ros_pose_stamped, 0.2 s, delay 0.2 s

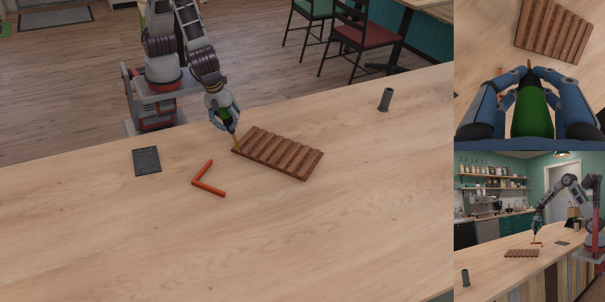R 843 92 190, 5 29 -96, 58 77 26, 7, tips 20 -10 145, 18 13 146, -18 12 145, -18 -11 145. Base. Camera 1757 -284 928, -70 28 -66, 38 93 0
pose: {position: {x: 0.8431, y: 0.0922, z: 0.1901}, orientation: {x: -0.307, y: -0.940, z: -0.145, w: 0.021}}
gripper: {position: 0.0065}
thumb: {thumb_x: 0.0203, thumb_y: -0.0099, thumb_z: 0.1449}
index: {index_x: 0.0184, index_y: 0.0126, index_z: 0.1458}
middle: {middle_x: -0.0184, middle_y: 0.0123, middle_z: 0.1450}
ring: {ring_x: -0.0184, ring_y: -0.0113, ring_z: 0.1453}
base: {forward: 0.0000, left: 0.0000, turn_left: 0.000}

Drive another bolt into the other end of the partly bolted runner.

pose: {position: {x: 0.8777, y: 0.1833, z: 0.1923}, orientation: {x: -0.209, y: -0.975, z: -0.070, w: -0.007}}
gripper: {position: 0.0000}
thumb: {thumb_x: 0.0175, thumb_y: 0.0029, thumb_z: 0.1380}
index: {index_x: 0.0194, index_y: -0.0072, index_z: 0.1367}
middle: {middle_x: -0.0174, middle_y: -0.0077, middle_z: 0.1350}
ring: {ring_x: -0.0174, ring_y: 0.0097, ring_z: 0.1353}
